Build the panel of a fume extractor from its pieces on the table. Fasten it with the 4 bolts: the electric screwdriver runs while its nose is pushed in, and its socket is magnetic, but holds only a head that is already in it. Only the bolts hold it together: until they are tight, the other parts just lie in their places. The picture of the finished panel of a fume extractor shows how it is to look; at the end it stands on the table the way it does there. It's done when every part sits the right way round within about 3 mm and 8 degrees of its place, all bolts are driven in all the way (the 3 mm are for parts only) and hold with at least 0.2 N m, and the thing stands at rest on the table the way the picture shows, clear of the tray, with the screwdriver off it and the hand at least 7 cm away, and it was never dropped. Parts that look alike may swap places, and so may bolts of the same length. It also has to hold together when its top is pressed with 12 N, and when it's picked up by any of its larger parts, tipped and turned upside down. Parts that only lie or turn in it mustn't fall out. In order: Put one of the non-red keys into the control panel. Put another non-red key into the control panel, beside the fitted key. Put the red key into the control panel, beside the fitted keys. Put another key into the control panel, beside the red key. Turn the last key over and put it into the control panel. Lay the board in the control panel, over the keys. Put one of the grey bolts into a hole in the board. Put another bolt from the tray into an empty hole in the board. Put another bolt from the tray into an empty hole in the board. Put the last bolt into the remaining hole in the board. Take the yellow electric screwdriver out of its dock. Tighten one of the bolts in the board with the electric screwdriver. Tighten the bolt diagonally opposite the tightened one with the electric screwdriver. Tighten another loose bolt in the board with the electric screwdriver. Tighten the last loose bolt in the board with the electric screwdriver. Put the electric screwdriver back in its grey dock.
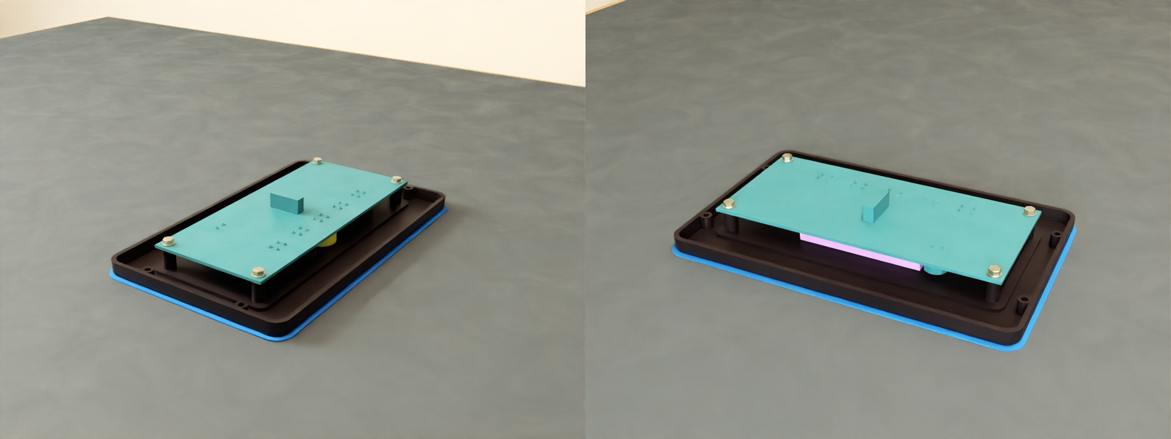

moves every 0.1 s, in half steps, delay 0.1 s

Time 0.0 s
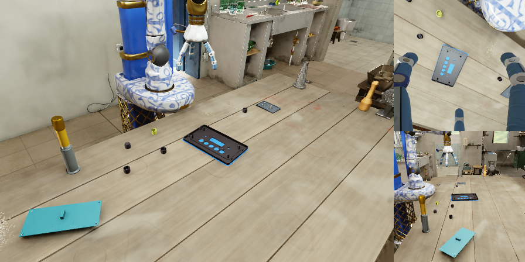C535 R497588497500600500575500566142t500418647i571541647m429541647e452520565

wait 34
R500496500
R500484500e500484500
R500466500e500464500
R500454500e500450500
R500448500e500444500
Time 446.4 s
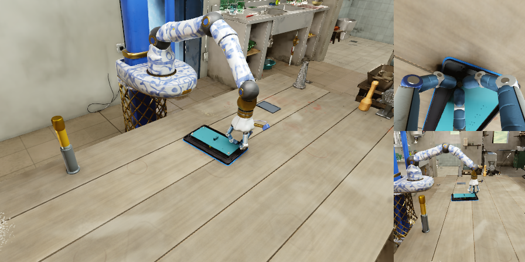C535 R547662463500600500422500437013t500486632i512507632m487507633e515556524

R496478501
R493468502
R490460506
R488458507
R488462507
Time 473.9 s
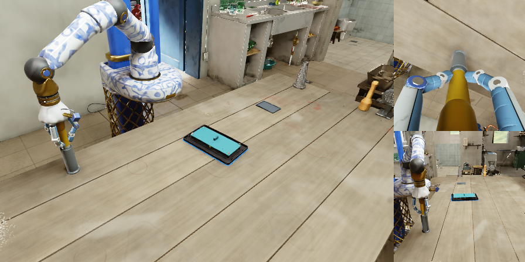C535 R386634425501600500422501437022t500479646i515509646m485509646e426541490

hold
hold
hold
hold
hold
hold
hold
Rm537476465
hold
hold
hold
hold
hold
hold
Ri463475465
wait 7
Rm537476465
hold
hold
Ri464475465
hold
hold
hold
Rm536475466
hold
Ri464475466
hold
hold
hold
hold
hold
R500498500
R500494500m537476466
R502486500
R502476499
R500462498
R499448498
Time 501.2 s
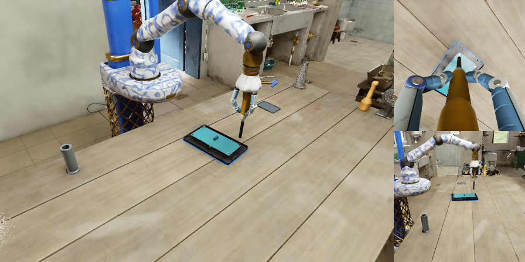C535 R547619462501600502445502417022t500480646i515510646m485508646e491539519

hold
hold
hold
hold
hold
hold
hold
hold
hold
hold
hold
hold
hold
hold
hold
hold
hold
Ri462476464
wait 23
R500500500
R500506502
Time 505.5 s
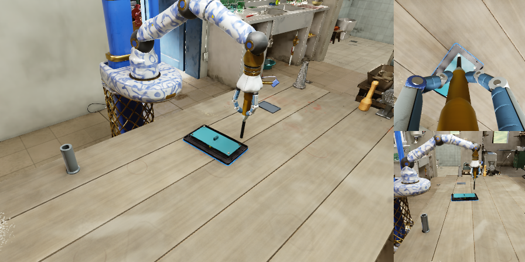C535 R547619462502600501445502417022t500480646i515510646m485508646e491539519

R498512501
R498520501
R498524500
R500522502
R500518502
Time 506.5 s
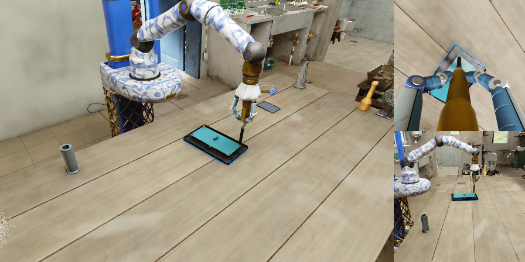C535 R547627462502600501445502417022t500480646i515510646m485508646e493541518

R500506500
R500508500
R500508500
R500508500
R500510500
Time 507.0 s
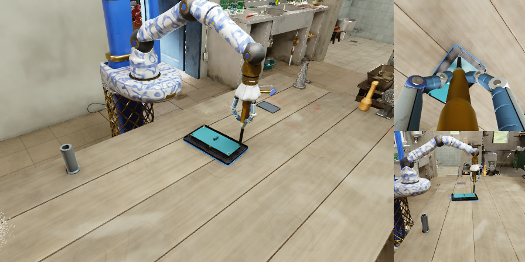C535 R547628462502600501445502417022t500480646i515510646m485509646e493541519

R500512502
hold
R500510502
hold
hold
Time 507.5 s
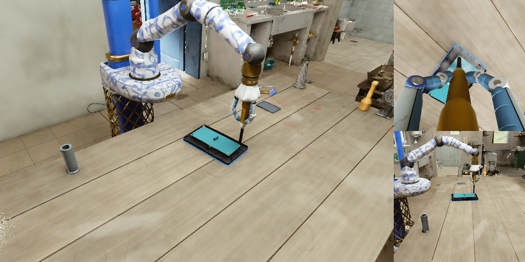C535 R547629462502600501445502417022t500480646i515510646m484508646e493542519

hold
hold
hold
hold
hold
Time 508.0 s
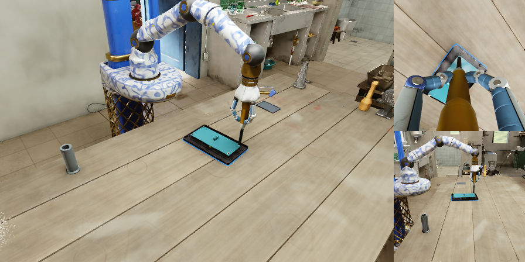C535 R547629462502600501445502417022t500480646i515510646m484508646e493542518

hold
hold
R500508500
R500510500
R500512500
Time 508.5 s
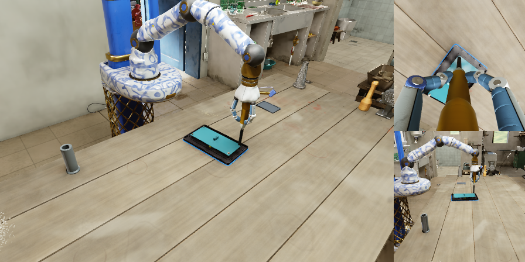C535 R547629462502600501445502417022t500480646i515510646m484508646e493542518

R500516500
R500520500
R500524500
R502528500i462477466
R502530500
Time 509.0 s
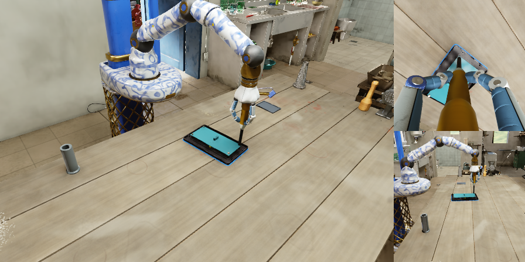C535 R547630462502600501445502417021t500480646i515510646m484508646e493542518

R502530500
R502532500
hold
hold
R500532500
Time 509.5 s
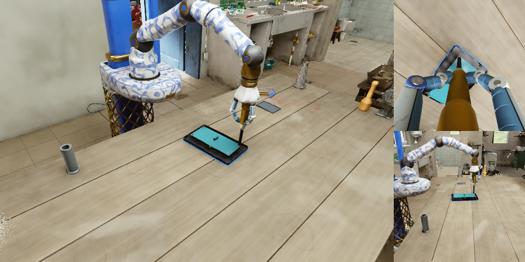C535 R547630462502600501445502417022t500480646i515511646m484509646e493543518

hold
hold
R502532499
hold
hold
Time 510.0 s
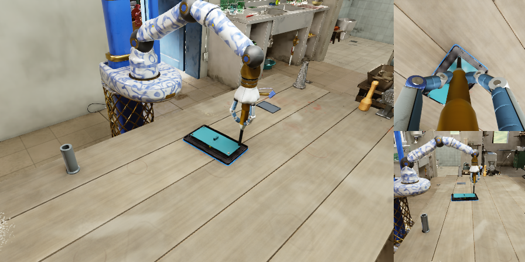C535 R547630462502600501445502417022t500480646i515510646m484508646e493543518

Ri462477465
hold
hold
hold
hold
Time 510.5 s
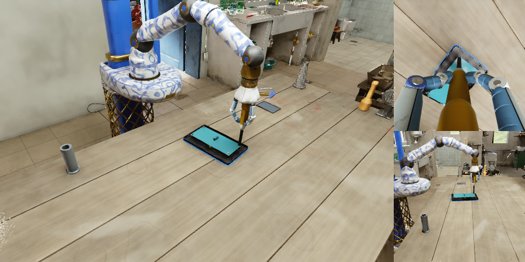C535 R547630462502600501445502417021t500480646i515510646m484509645e493543518

hold
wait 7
R502528499
R502518499
R502506499
R500500498
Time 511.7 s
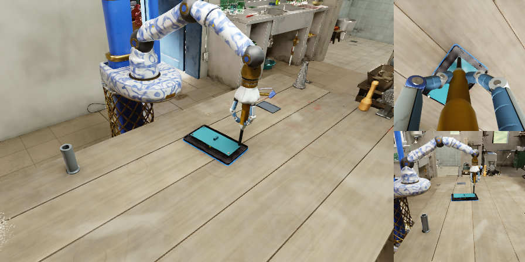C535 R547630462502600501445502417022t500480646i515510646m484509646e493543518

R500496500
R500498500
hold
R500502500500496498500
R500502500500492498500
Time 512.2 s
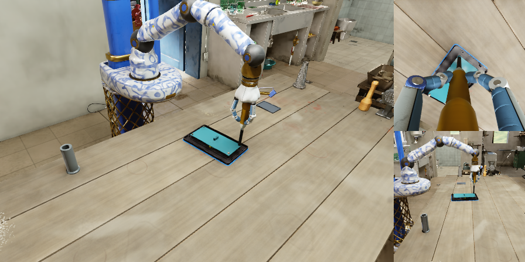C535 R547629462502600501445502416022t500480646i515510646m484508646e493542518

hold
R500500498
R500490498500500500500
R500482498
hold
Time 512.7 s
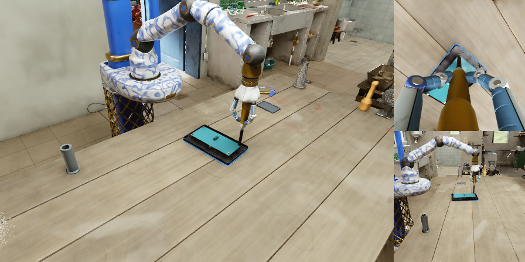C535 R547628462502600502448502415022t500480646i515510646m484508646e493542518

hold
R500498500
hold
hold
hold
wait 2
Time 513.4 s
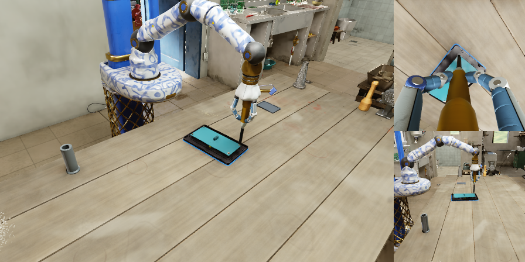C535 R547627462502600501448502415022t500480646i515510646m484508646e492541518

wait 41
R498494500
R496488499
R491480494
R483476485
R470474470
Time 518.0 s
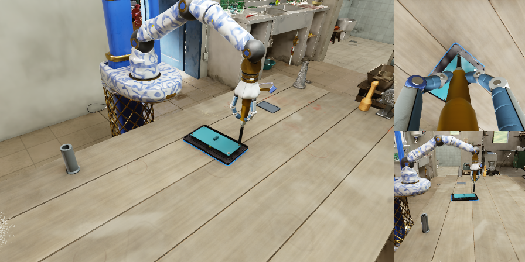C535 R546625461502600501448502415022t500480646i515510646m484508646e492540518

R457472456
R454476453
R455484456
R466490465
R477492476
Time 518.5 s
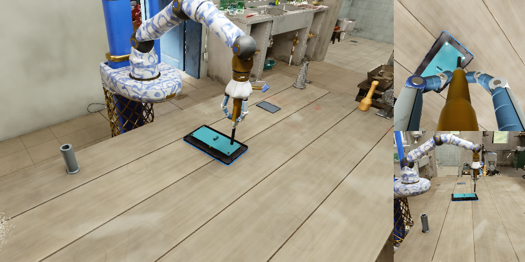C535 R535619450502600502448502415022t500480646i515510646m484508646e486539513

R487494486
hold
hold
hold
hold
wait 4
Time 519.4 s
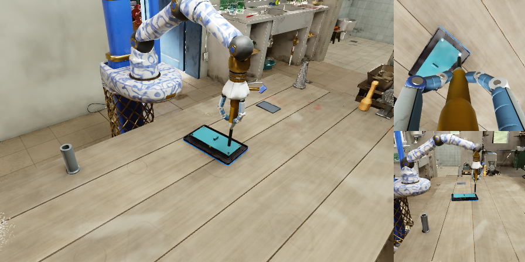C535 R533619447502600502448502415022t500480646i515510646m485508646e485540511

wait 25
Ri462476465
hold
hold
hold
hold
hold
hold
hold
hold
hold
R500504500
R500510500500500498500
R502518499499500496500
R502520499499500496500
R501520502499500496500
R501518504
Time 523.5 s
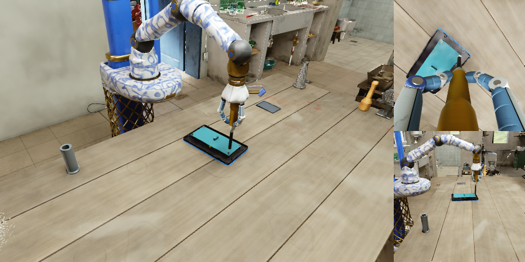C535 R533623447504600501448503415022t500480646i515510646m485508646e485540511

R501512502500500498500
R500508500
R498506500
R498504500
R500504500
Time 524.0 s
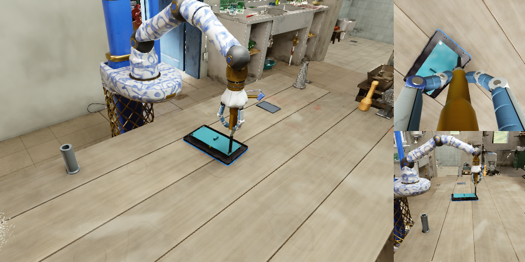C535 R533627447506600501448504415022t500480646i515510646m485508646e485540511

R500504500
R502504500
R502508499
R502510499
hold
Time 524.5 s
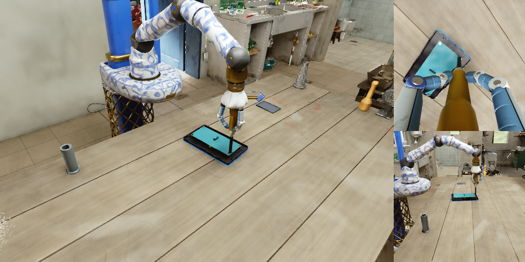C535 R534628447506600501448504415022t500480646i515510646m484508646e485541510

R500508500m538479466
R500510502
hold
R501508504
Ri462476464
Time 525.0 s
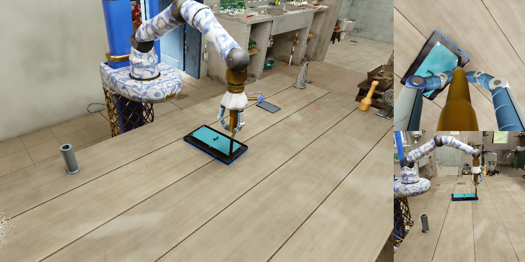C535 R534629447506600500448503415022t500480646i516510646m485509646e486542510

hold
hold
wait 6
R498506501
R498508501
R498512501m537478466
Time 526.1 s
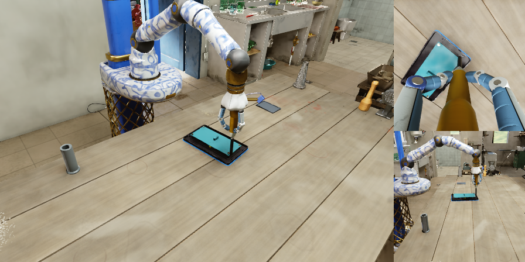C535 R534629447506600501448504415022t500480646i515510646m485509646e486542510

R498516501
R498520501
R499522504
R499522504i462476465
R501524504t500533479
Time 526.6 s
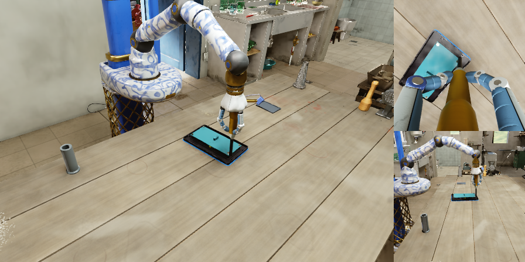C535 R534631447506600500448503415022t500480646i515511646m485509645e486542510

R503526505
hold
Rm538478466
R503528505
hold
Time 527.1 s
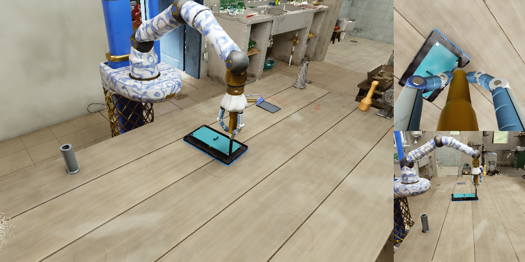C535 R534631447506600499448502415021t500481645i515511646m485509645e486542510

R501528504
hold
hold
hold
hold
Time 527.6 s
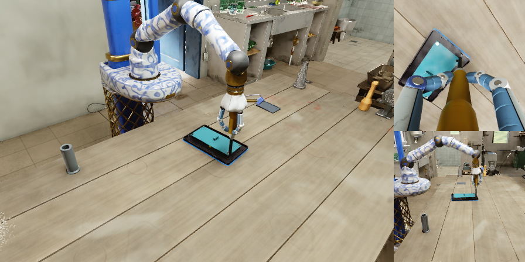C535 R534631447505600499448502415022t500481645i515512646m485509645e486542510

hold
hold
hold
hold
hold
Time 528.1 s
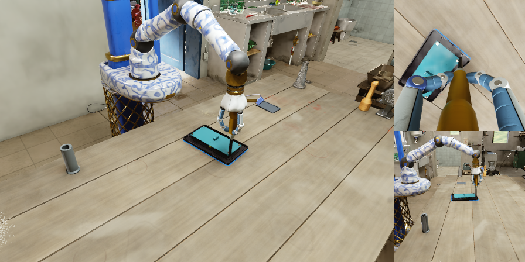C535 R534631447505600499448502415022t500481645i515512646m485509645e486542510

hold
hold
hold
hold
hold
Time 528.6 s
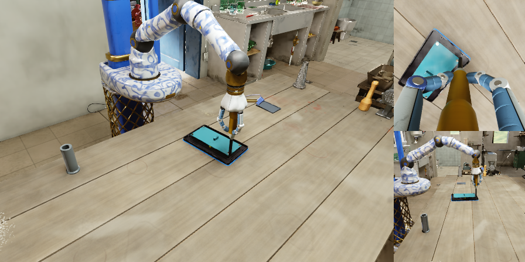C535 R534631447505600499448502415022t500481645i515512646m485509645e486542510

hold
hold
hold
hold
hold
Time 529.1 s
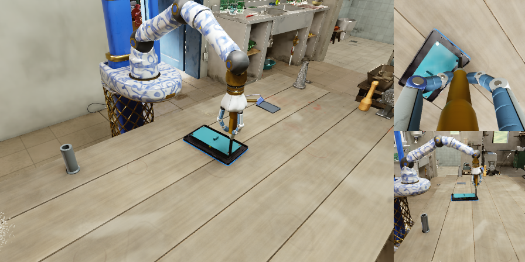C535 R534631447505600499448502415022t500481645i515513646m485509645e486542510

hold
hold
R503528503
hold
hold
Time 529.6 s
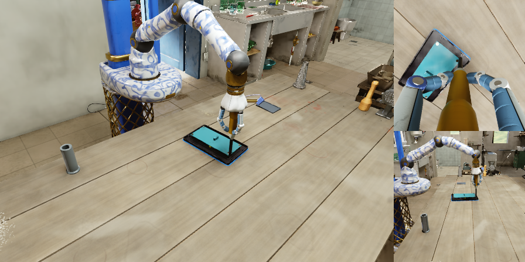C535 R534631447505600499448502415022t500481645i515513646m485509645e486542510

hold
hold
hold
hold
hold
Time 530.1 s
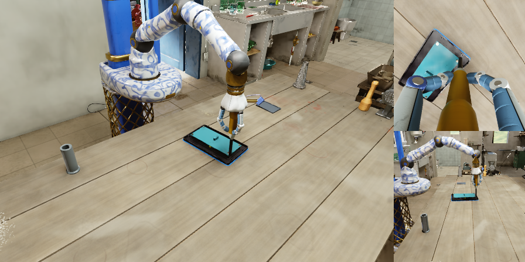C535 R534631447505600499448502415022t500481645i514513646m485509645e486543510

hold
hold
hold
hold
hold
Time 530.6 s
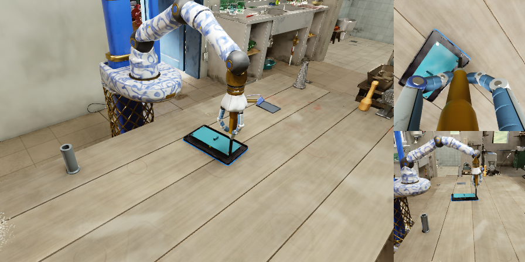C535 R534631447505600499448502415022t500481645i514513646m485509645e486543510

hold
hold
hold
hold
hold
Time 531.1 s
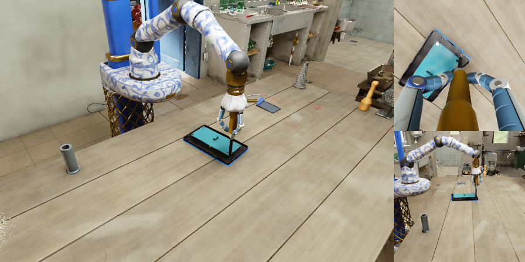C535 R534631447505600499448502415022t500481645i514513646m485509645e486543510

hold
hold
hold
hold
hold
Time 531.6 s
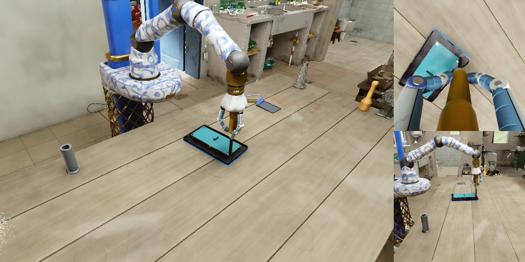C535 R534631447505600499448502415022t500481645i514513646m485509645e486543510

hold
hold
hold
hold
hold
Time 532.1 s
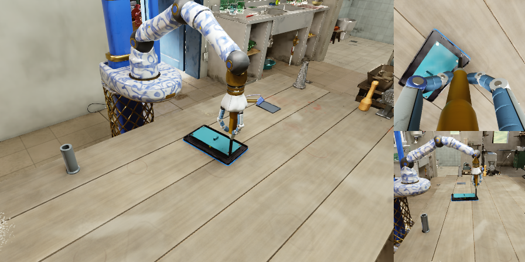C535 R534631447505600499448502415022t500481645i514513646m485509645e486543510

hold
hold
hold
hold
hold
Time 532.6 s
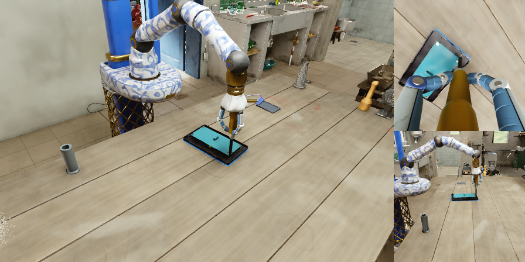C535 R534631447505600499448502415022t500481645i514514646m485509645e486543510

hold
hold
hold
hold
hold
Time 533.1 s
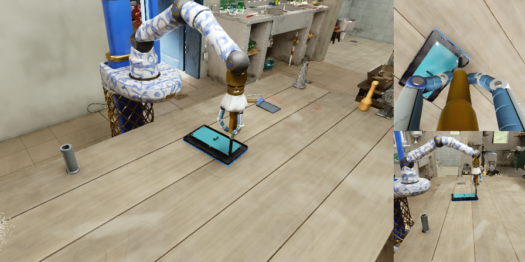C535 R534631447505600499448502415022t500481645i514514646m485509645e486543510

hold
hold
hold
hold
hold
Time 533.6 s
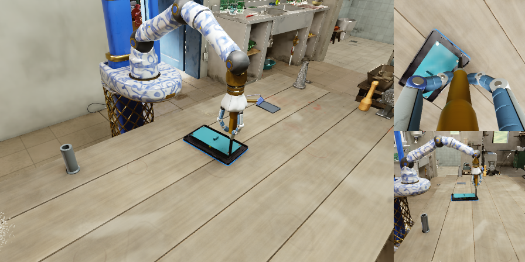C535 R534631447505600499448502415022t500481645i514514646m485509645e486543510

hold
hold
hold
hold
hold
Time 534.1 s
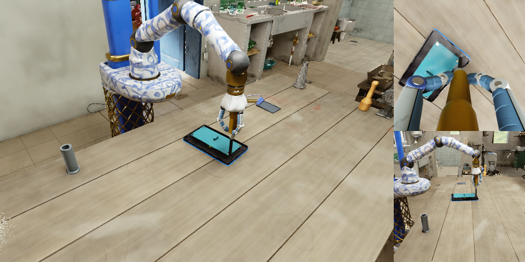C535 R534631447505600499448502415022t500481645i514514646m485509645e486543510

hold
hold
hold
hold
hold
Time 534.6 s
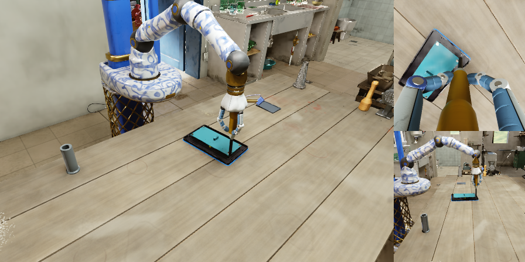C535 R534631447505600499448502415022t500481645i514514646m485509645e486543510

hold
hold
hold
hold
hold
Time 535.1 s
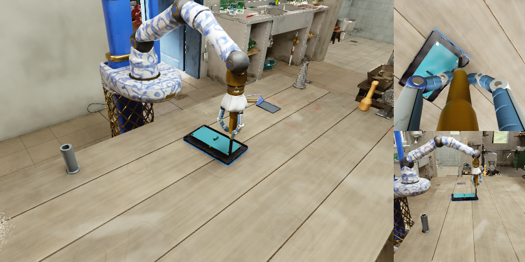C535 R534631447505600499448502415022t500481645i514514646m485508645e486543510

hold
hold
hold
hold
hold
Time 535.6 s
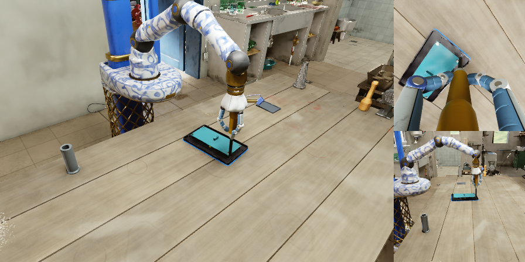C535 R534631447505600499448502415022t500481645i513514646m485508645e486543510

hold
hold
hold
hold
hold
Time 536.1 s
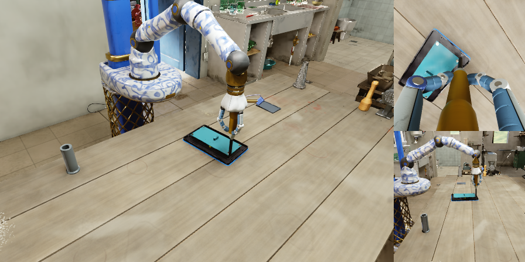C535 R534631447505600499448502415022t500481645i513514646m485508645e486543510

hold
hold
hold
hold
hold
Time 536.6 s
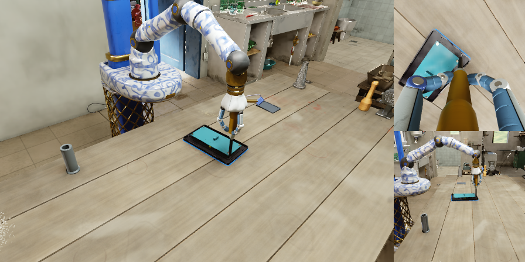C535 R534631447505600499448502415022t500481645i513515646m485508645e486543510

hold
hold
hold
hold
hold
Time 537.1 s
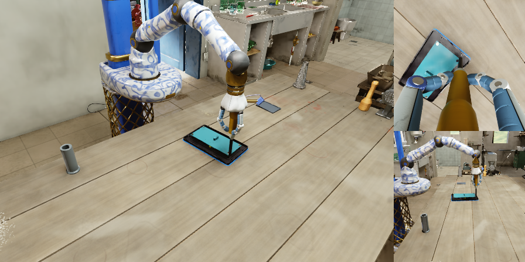C535 R534631447505600499448502415022t500481645i513515646m485508645e486543510

hold
hold
hold
hold
hold
